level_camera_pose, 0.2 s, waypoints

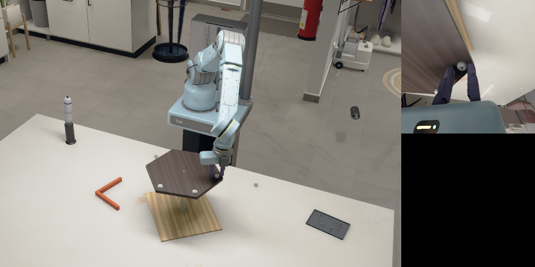R 131 1049 1322, 0 100 0, 99 0 16, 26. Base. Camera 1266, 3 56 83, 100 -6 0
R533762580500600500599500516026 B500500500

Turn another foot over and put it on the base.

R535759581499600502599500512031
